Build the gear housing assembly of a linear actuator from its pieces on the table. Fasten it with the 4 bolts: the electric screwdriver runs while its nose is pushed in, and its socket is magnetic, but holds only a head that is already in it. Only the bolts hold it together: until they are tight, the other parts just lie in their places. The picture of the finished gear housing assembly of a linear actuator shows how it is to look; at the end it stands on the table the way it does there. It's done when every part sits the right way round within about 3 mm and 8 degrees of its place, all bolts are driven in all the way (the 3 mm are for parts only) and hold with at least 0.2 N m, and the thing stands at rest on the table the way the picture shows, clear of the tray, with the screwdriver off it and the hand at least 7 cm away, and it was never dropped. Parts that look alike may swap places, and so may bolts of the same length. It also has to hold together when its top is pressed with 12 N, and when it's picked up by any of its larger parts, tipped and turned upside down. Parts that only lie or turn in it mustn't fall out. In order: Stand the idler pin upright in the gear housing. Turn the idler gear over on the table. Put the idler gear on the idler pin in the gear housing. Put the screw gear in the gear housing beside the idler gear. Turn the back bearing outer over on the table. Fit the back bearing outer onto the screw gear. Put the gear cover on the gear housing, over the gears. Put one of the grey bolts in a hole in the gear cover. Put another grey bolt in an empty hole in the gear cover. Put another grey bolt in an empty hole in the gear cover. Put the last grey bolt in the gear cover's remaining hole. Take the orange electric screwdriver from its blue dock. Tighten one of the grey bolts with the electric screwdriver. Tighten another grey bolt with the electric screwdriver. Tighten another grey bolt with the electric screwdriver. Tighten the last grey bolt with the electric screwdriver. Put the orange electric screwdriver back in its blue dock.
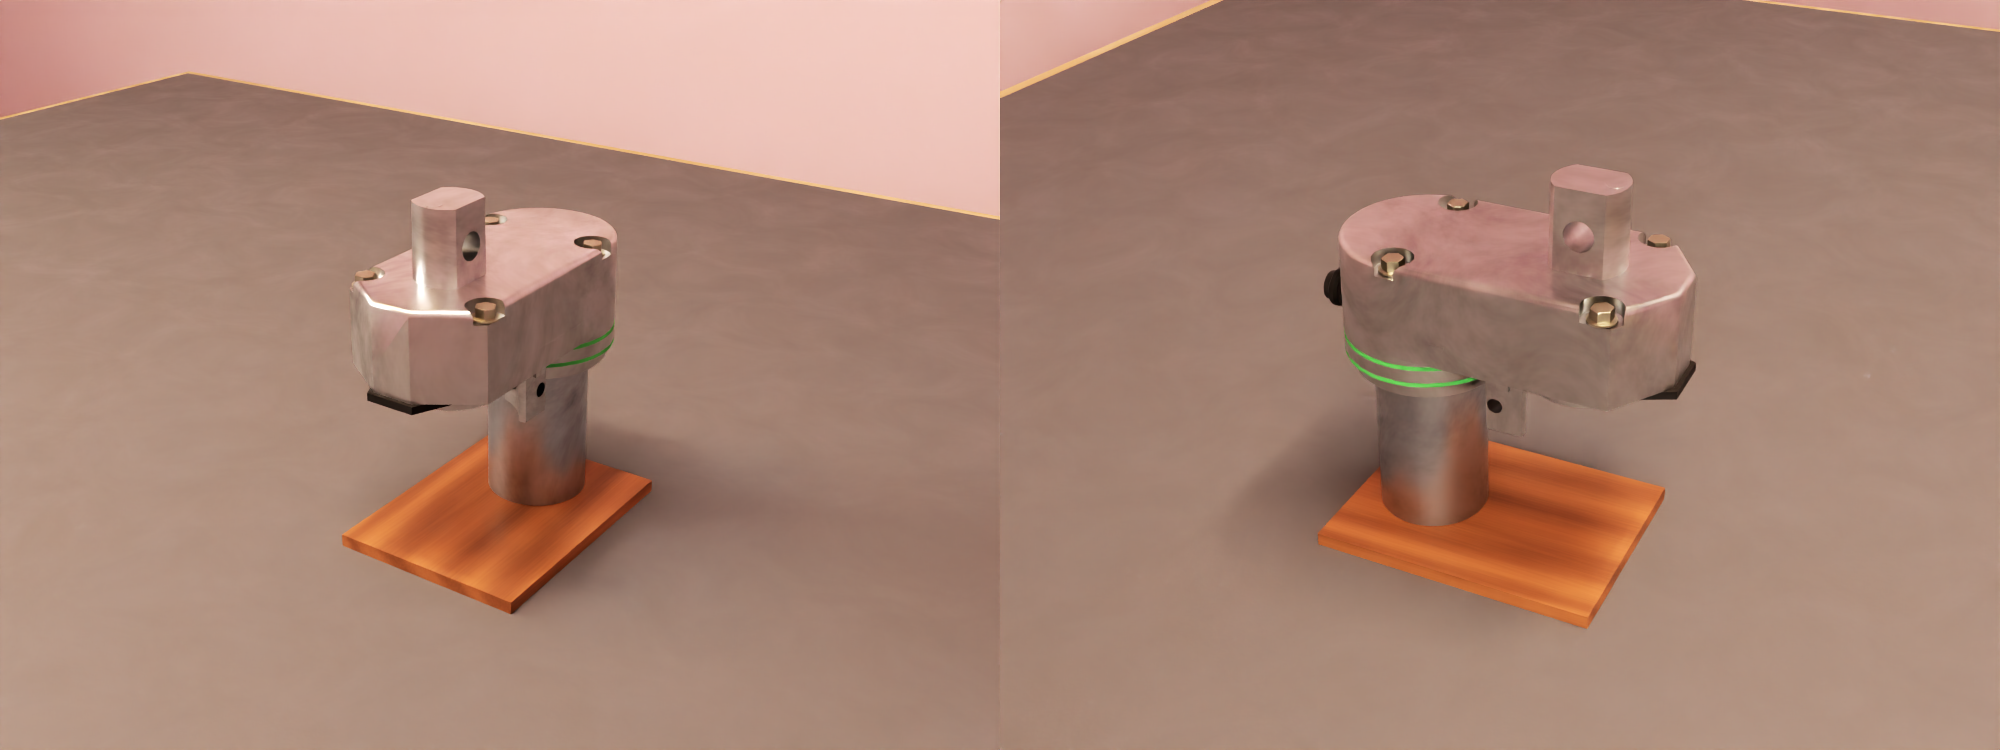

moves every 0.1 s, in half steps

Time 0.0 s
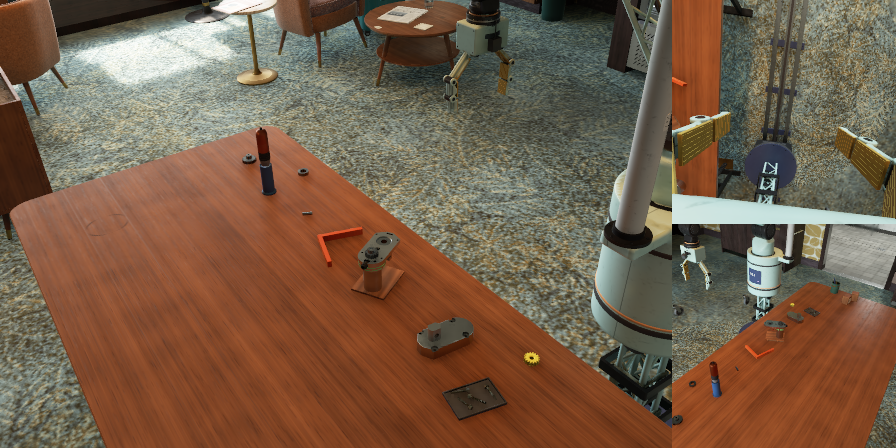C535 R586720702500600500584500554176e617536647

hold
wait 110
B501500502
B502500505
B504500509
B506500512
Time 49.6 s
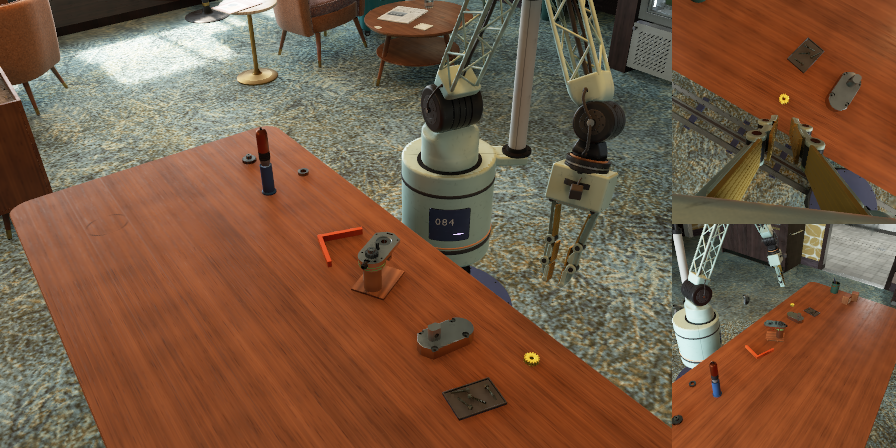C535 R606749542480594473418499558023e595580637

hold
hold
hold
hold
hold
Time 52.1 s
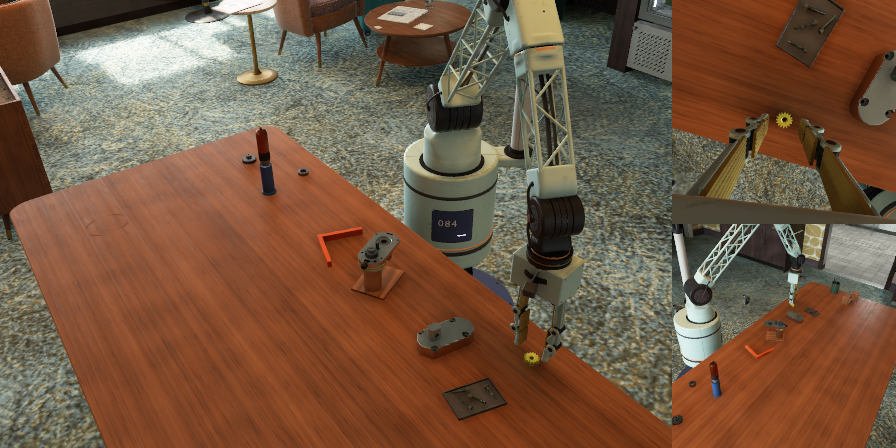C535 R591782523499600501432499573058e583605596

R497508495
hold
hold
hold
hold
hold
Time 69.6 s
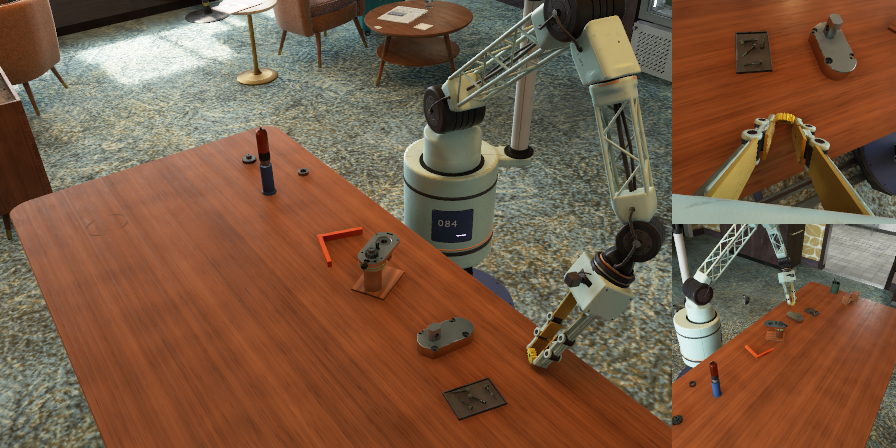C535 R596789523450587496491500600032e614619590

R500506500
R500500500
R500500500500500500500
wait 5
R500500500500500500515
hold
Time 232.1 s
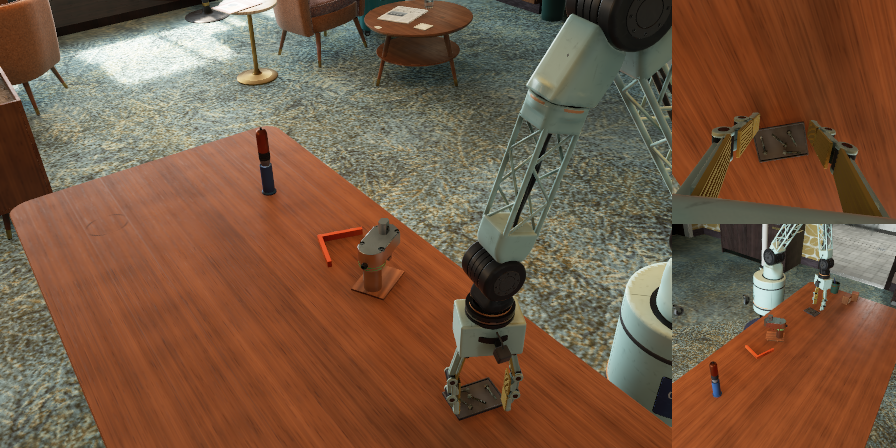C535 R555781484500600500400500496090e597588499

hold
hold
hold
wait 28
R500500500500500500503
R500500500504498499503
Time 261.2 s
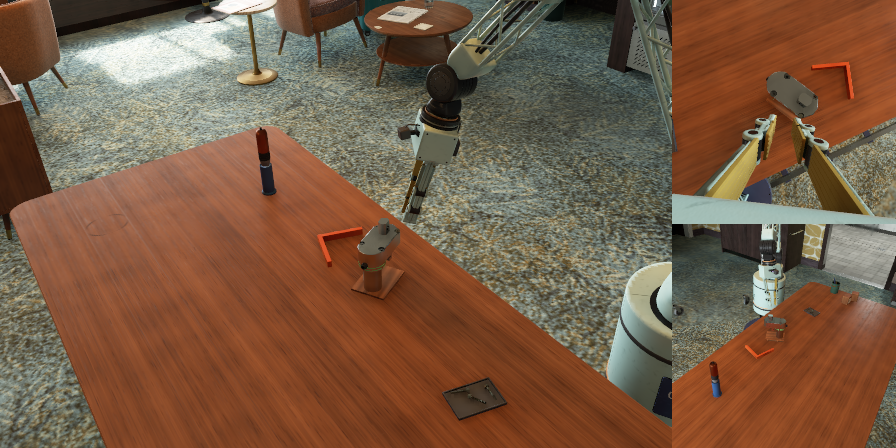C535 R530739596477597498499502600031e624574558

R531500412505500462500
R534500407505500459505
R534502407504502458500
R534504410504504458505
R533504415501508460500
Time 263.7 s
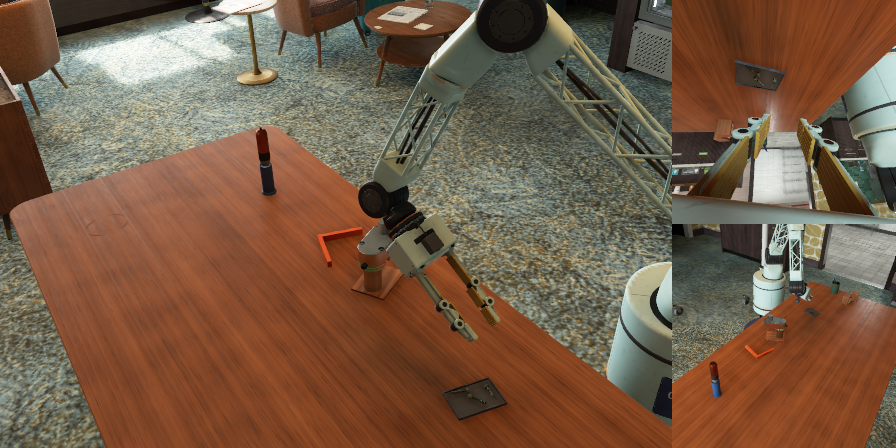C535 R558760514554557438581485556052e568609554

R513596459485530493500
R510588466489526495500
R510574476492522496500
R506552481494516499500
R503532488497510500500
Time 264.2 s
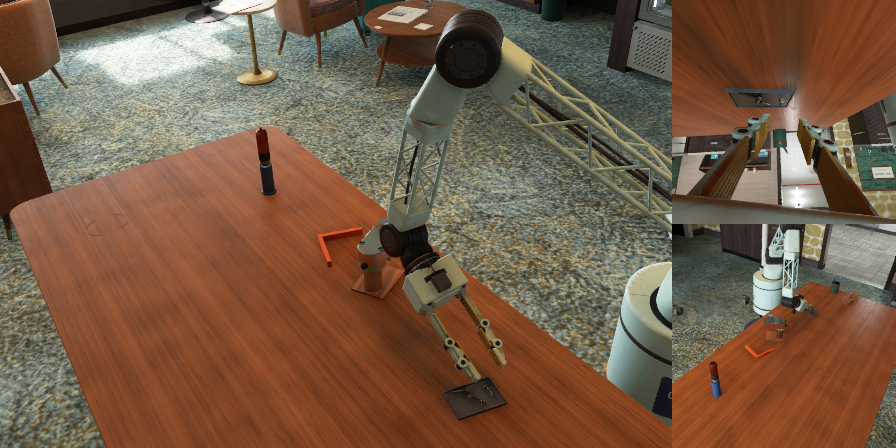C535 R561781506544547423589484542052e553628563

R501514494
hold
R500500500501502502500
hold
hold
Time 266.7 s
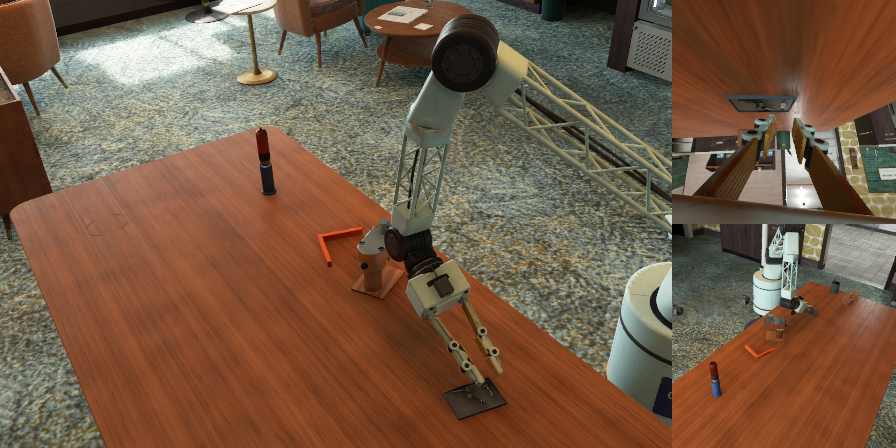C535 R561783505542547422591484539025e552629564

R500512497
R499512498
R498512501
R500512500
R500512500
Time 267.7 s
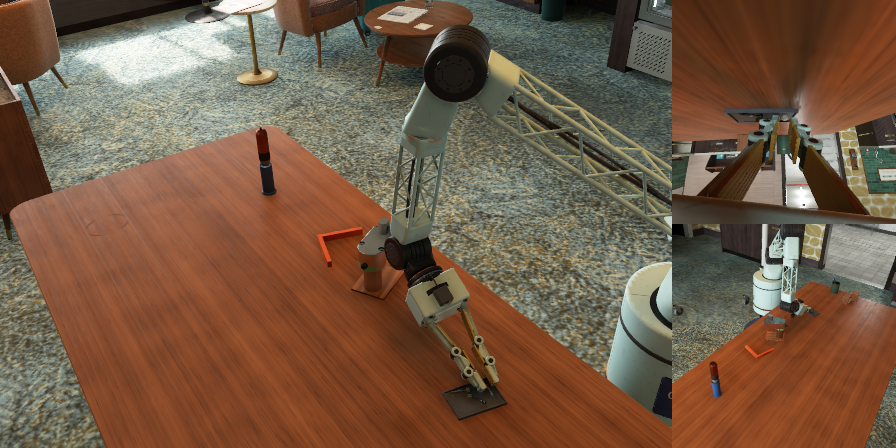C535 R561789505542546422591484539019e549635564

R500508500
R500510500
R500500500
hold
hold
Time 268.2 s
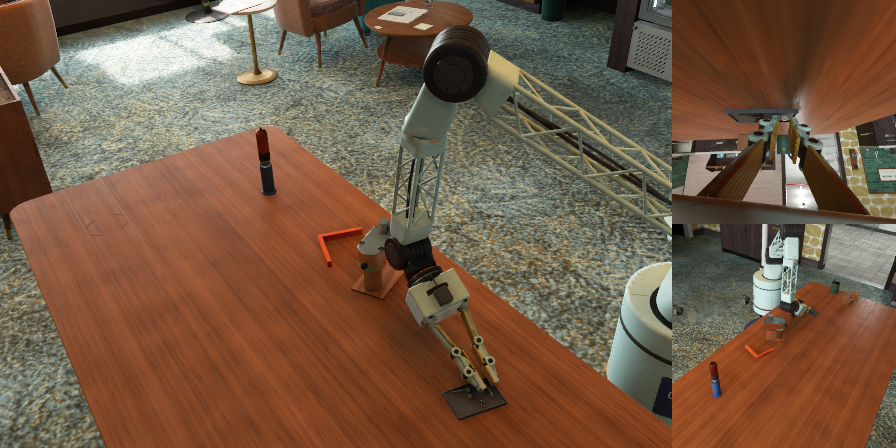C535 R561789505542546422591484539019e549635565

hold
hold
hold
R500500500500500500481
hold
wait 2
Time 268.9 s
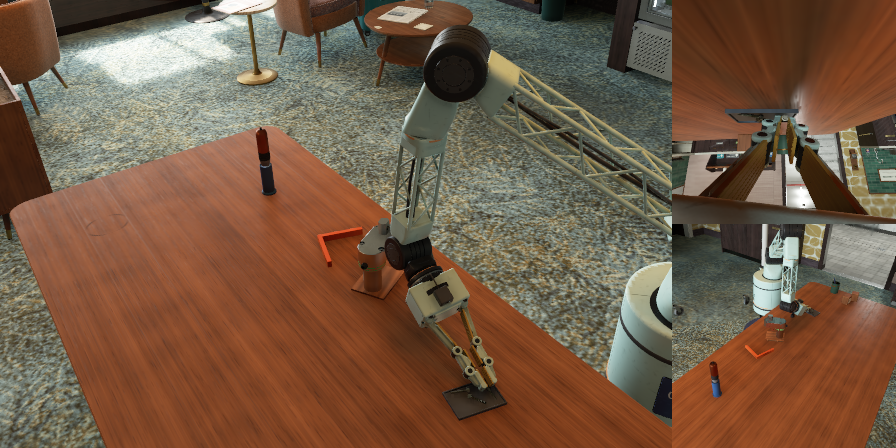C535 R561789505542546422591484539011e549635564

hold
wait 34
R500496500
R500488500501500502500
R500478503
R496468508504498502500
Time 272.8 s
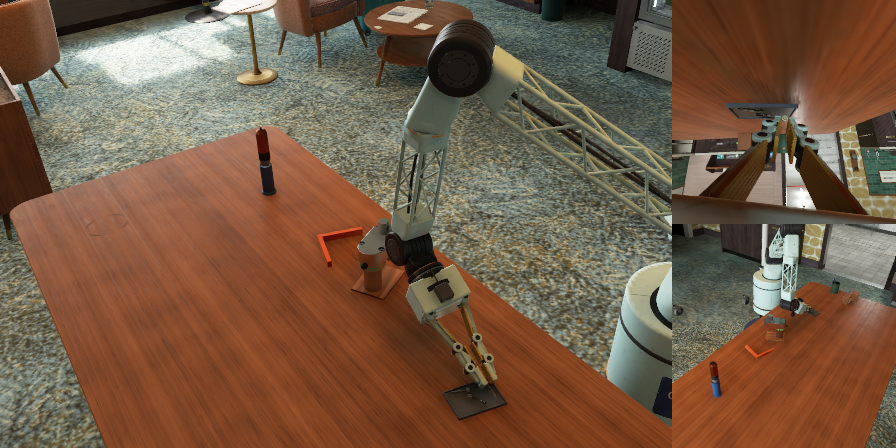C535 R561786505541548422591485539010e551632564

R490454520508494504500
R483442532515492507500
R475434545520490510500
R468432555525486514500
R463432561529484516500
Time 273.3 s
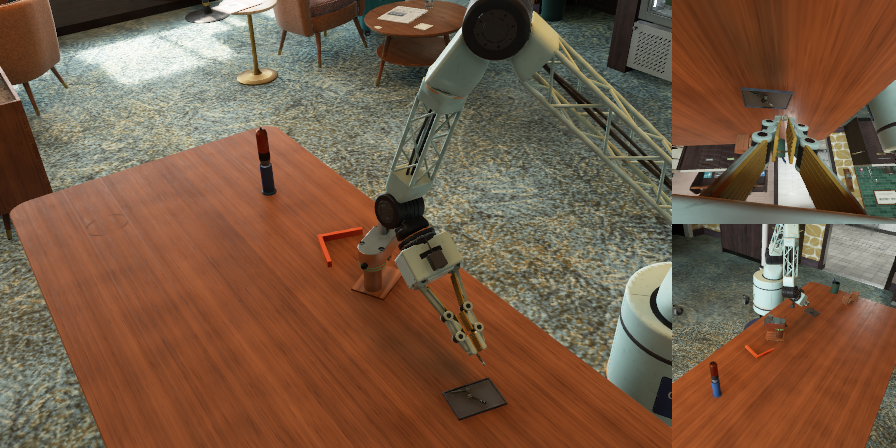C535 R555770516541563434589487544010e566613560

R462434564530484518500
R460444565530484518500
R460452565530484518500
R458460565531484520500
R460464565532484521500
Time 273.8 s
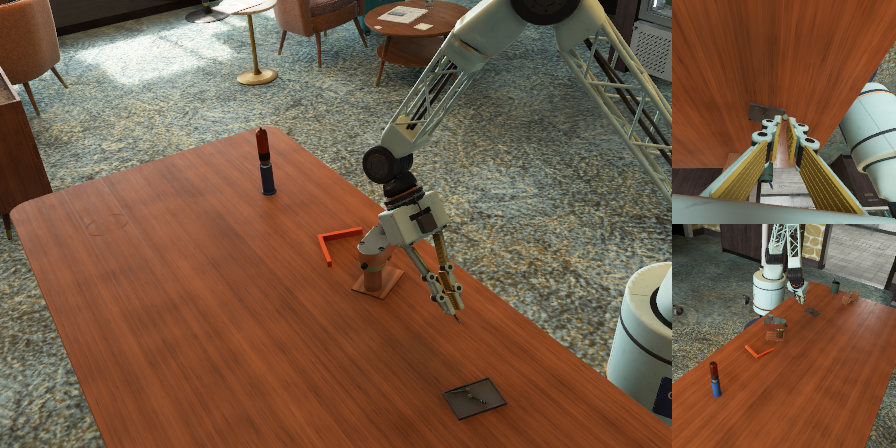C535 R544757533536583458585490552010e584595552

R459468566531486522500
R457468567532486524500
R458468569532486524500
R460466568532486524500
R458468569532486524500
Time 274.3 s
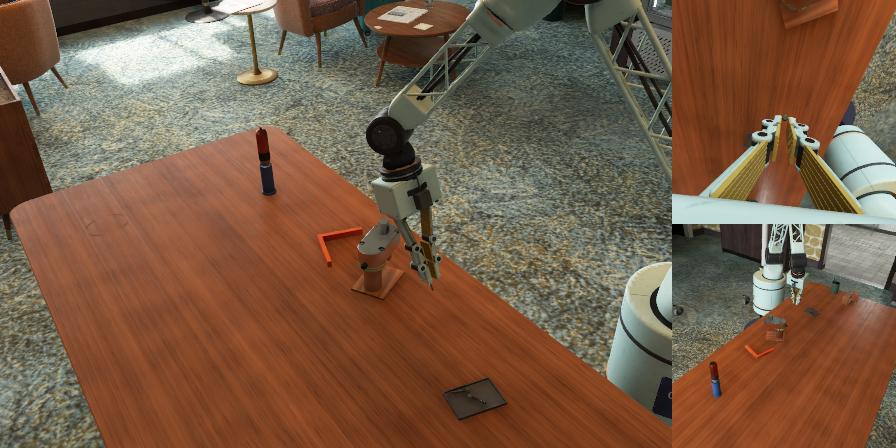C535 R534748551521596483581493559010e597585547

R457468567531486527500
R457472567531488527500
R459476566531488527500
R459482566530488528500
R459486566530488528500
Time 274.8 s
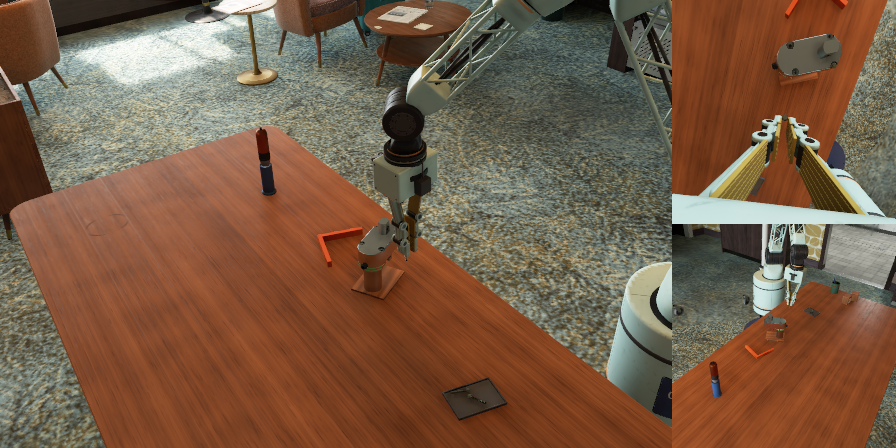C535 R524742568500600508575495566010e608579544

R458496569529488531500
R459506566528488529500
R464508560526490526500
R469508546521492522500
R479508532516494518500
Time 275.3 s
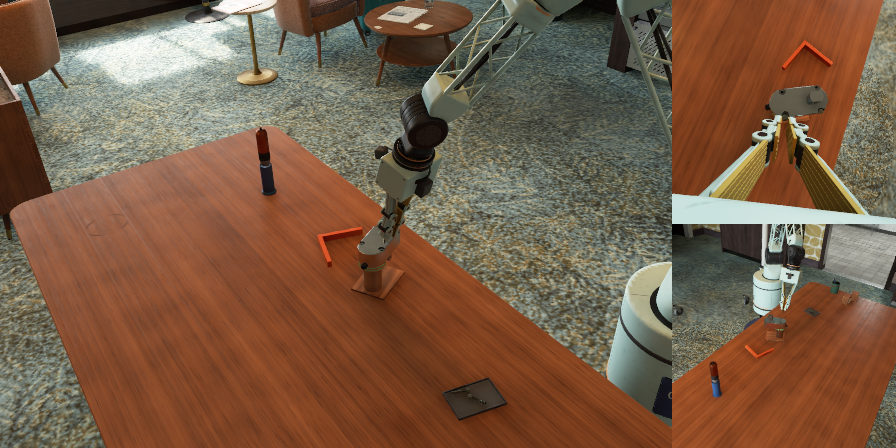C535 R515743583478594525570498571010e612577544

R487506519511496512500
hold
R498500501
hold
hold
hold
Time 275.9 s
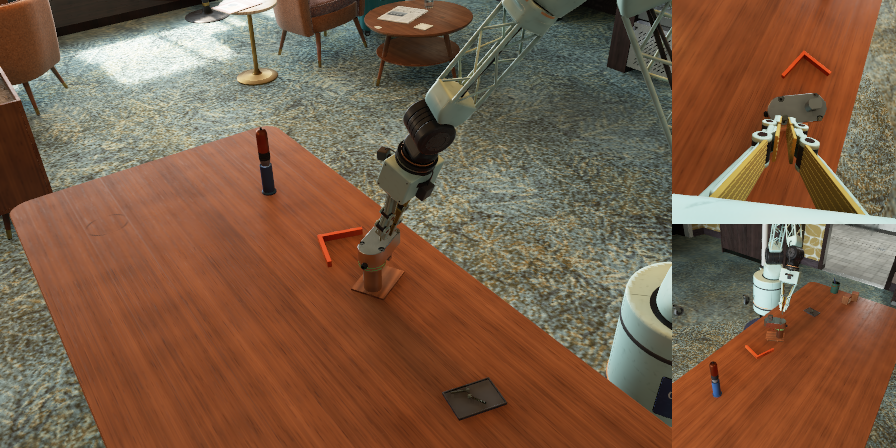C535 R514744585474592528569497572010e612577544

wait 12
R500502500
R501506502
R501510502
R501510502
R501510502
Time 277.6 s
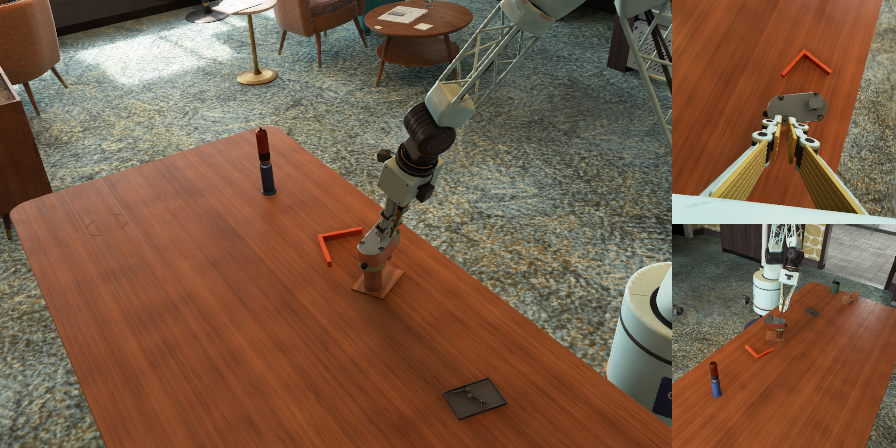C535 R514745585474592528569497572010e611578544

R501512502
R500512503
R500512503
R500512500
R500512500
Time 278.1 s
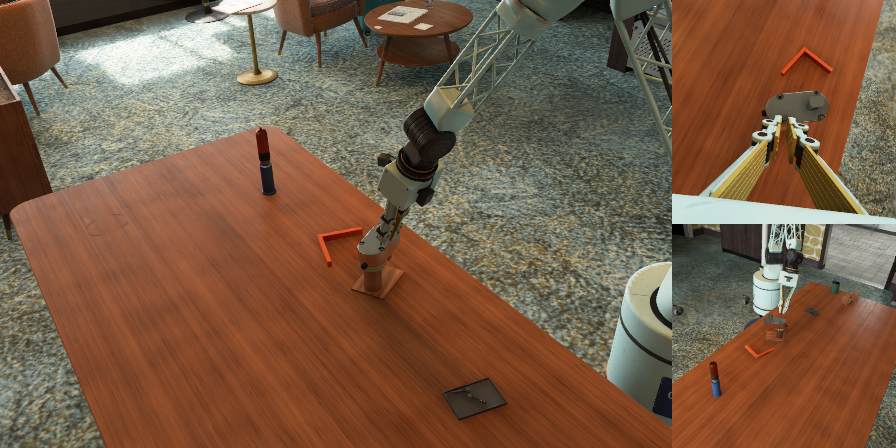C535 R514748585474592528569497572010e608579545

R500510500
R501510502
R500510500
R500508500
R500506500
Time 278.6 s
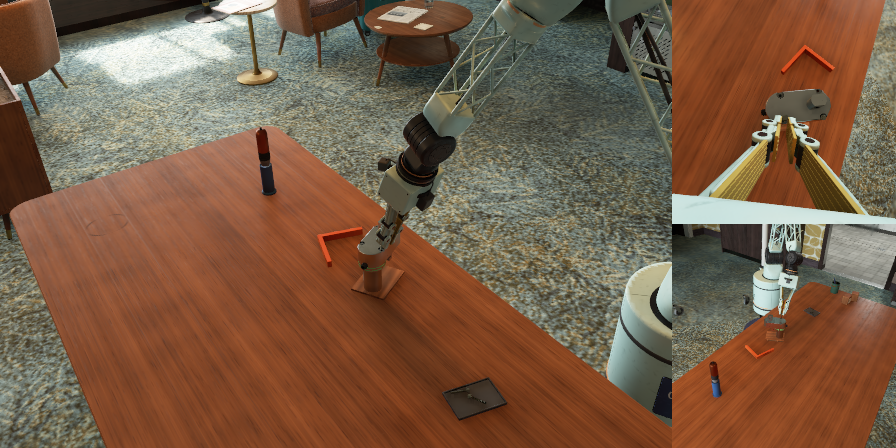C535 R514751585474592528569497572010e606580546

R500506500
hold
R500504500
hold
R500504500
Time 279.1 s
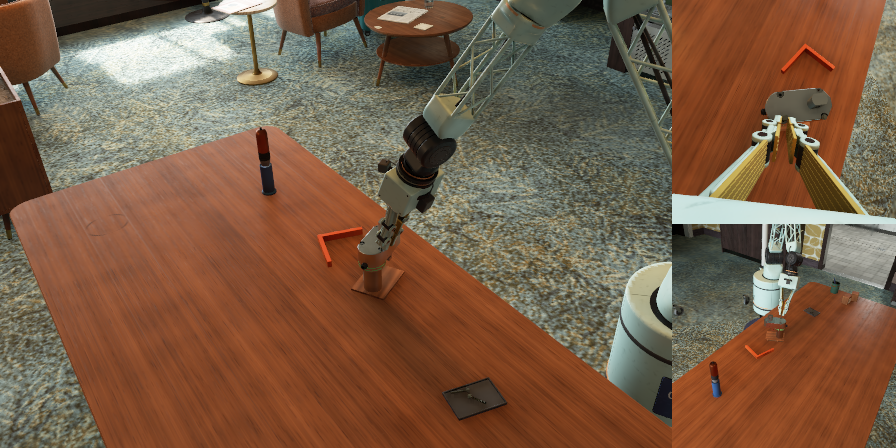C535 R514752585474592528569497572010e606581546

hold
R500504500
hold
R500504500
R500504500
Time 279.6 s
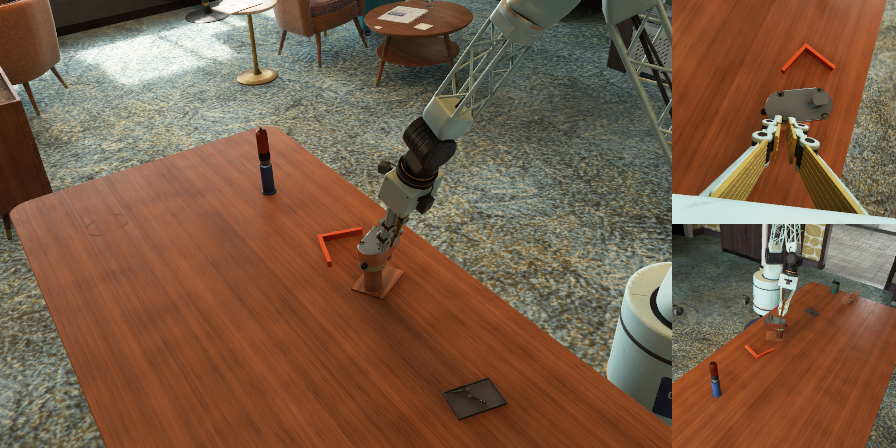C535 R514753585474592528569497572010e605581546

R500508500
R502510499
R500510500
R500510500
R500512500
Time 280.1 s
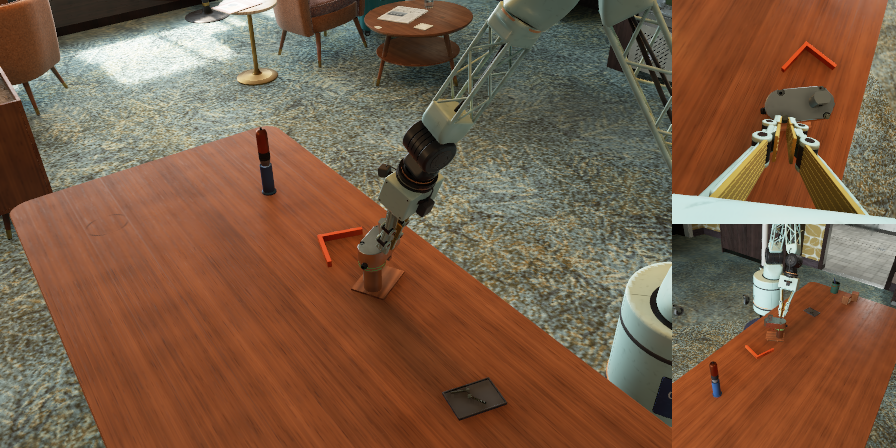C535 R514755585474592528569497572010e603582546

R500512500
R500510500
R500506500
R500504500
hold
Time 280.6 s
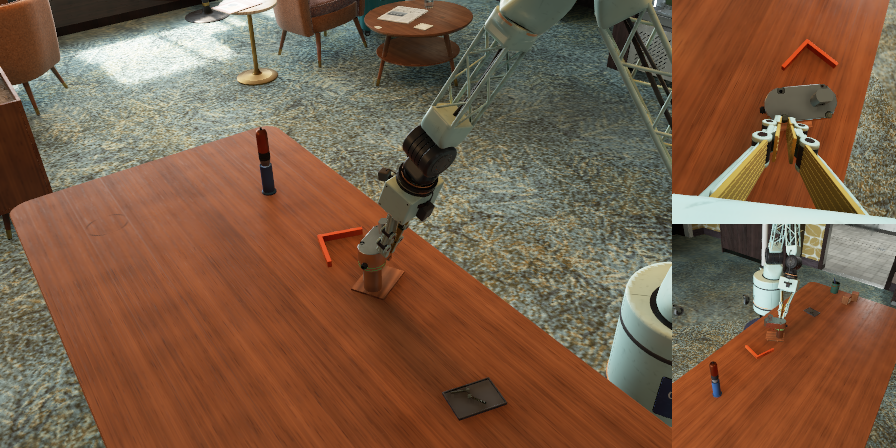C535 R514757585474592528569497572010e601583547

hold
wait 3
R500500500502500499514
R500500500502500499511
R500500500500500500500
hold
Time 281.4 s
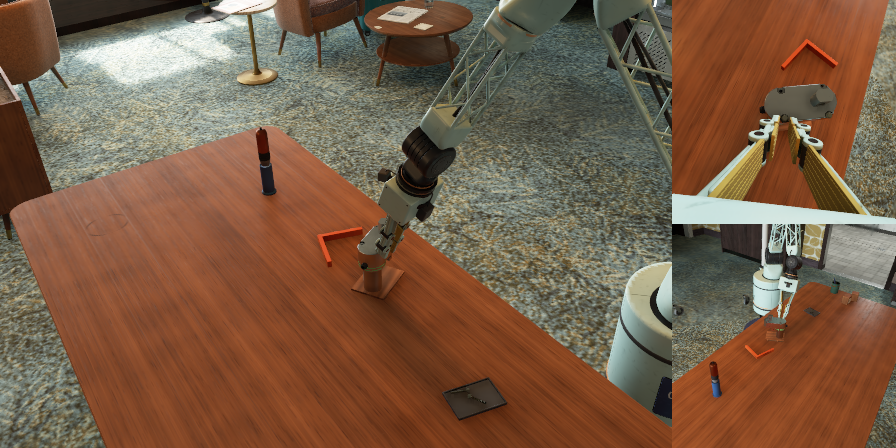C535 R514758585475592529569497572018e601583547

hold
hold
hold
hold
hold
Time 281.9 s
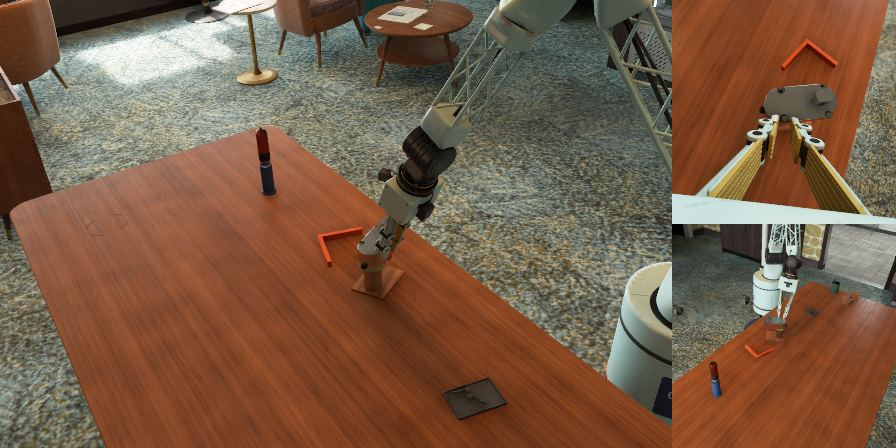C535 R514757585474592528569497572022e601583547

hold
hold
hold
hold
hold
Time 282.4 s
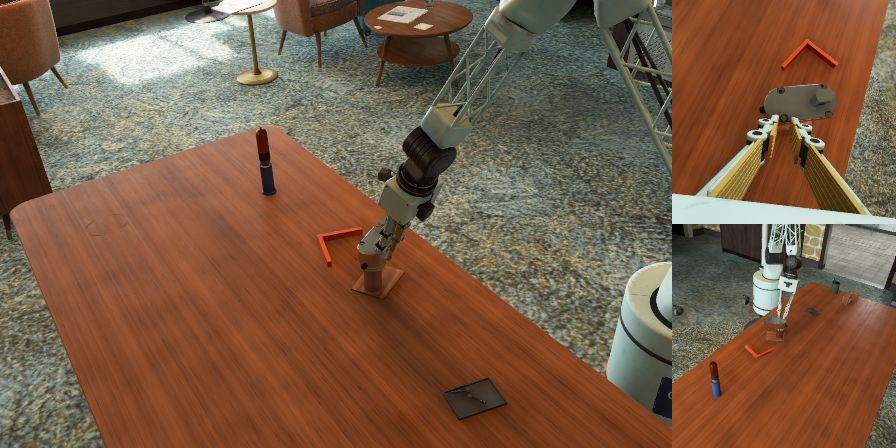C535 R514757585474592528569497572022e601583547

hold
hold
hold
hold
hold
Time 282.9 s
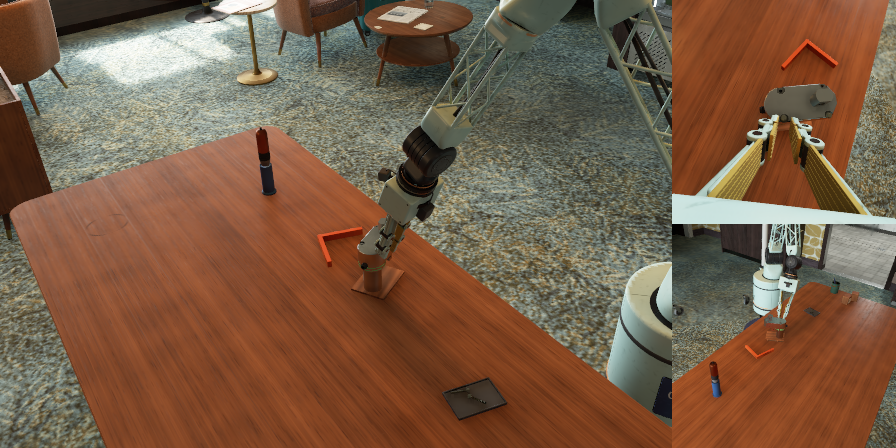C535 R514757585474592528569497572022e601583547

hold
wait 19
R500496500
R499490498
R500478497
R502466496499500498503
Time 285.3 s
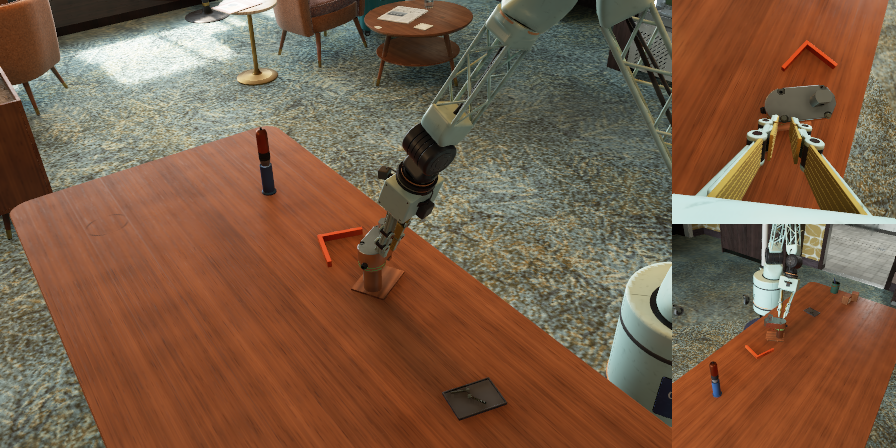C535 R514755585474592528569497572022e603582546

R508456487497500495500
R514454471493498493509
R520460449488496487500
R529470430483494483500
R534486414478494476515
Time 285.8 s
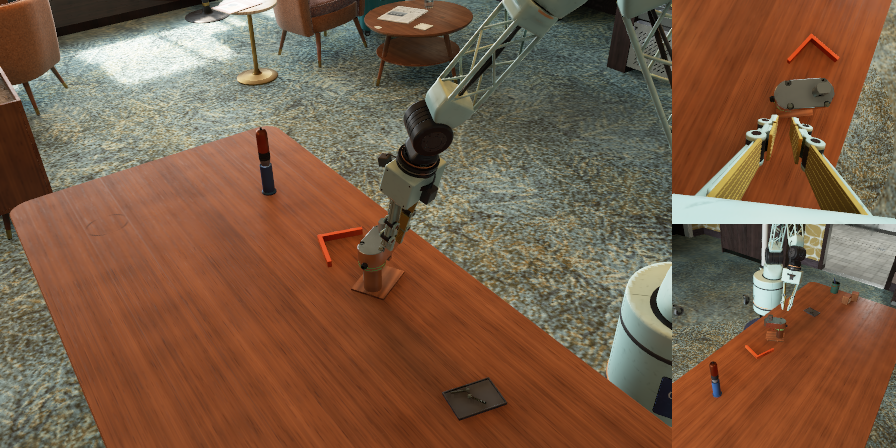C535 R518745576481596521567497574031e612577542

R540498405474492474500
R541514399473492473507
R542526401472492471500
R542532401474492470505
R542536404474492470500
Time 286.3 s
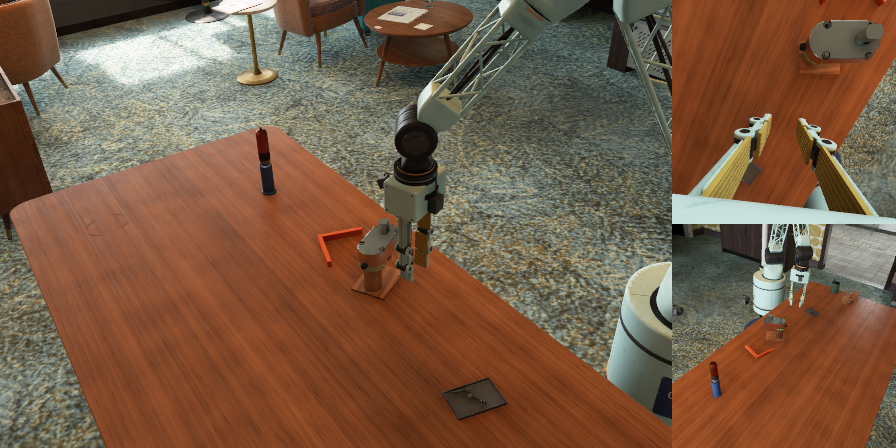C535 R528748551502600502562497579048e608579539

R544538403474492470503
R541540402474492470500
R542542404474492470500
R542544404474494470500
R540546408475494471500
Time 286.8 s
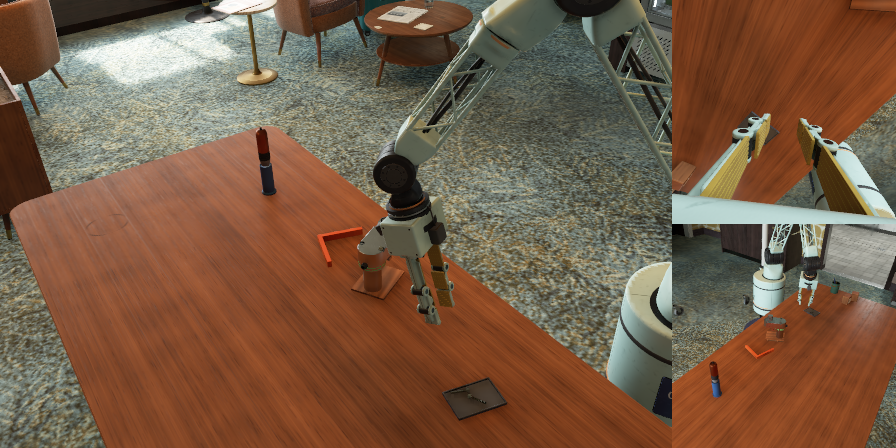C535 R539758526527595485555498583051e592587534

R538550412477494472500
R538558416479494473500
R535568418479494473500
R534572427481496477500
R527566439485496479500
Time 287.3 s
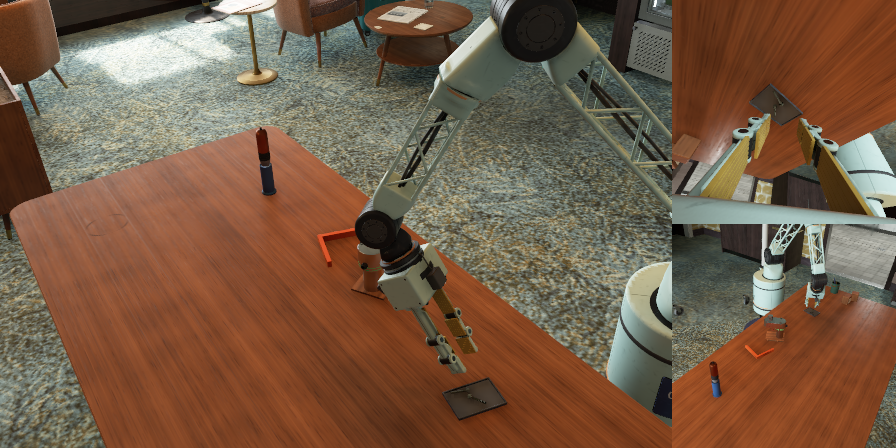C535 R548773505549583473550499587051e571604528

R524552454488498484500
R514538468490500490500
R510522483494500495500
R504510492
hold
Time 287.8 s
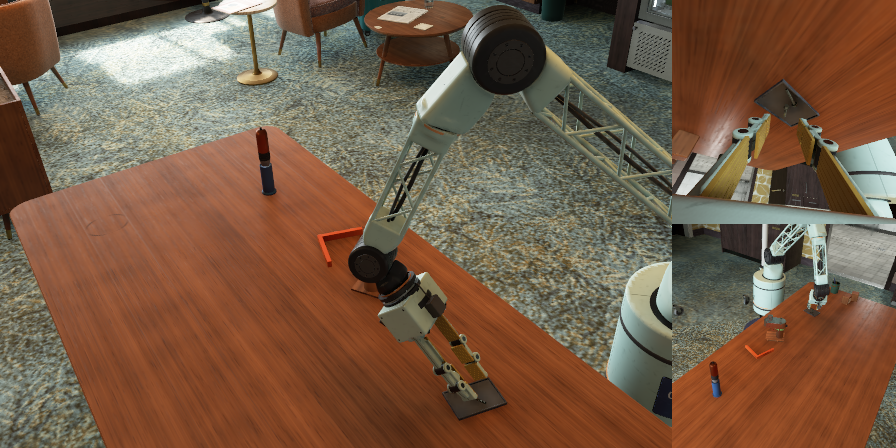C535 R552782497557577470548499588051e561614524

hold
hold
hold
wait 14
R500500500500500500468
R500502500
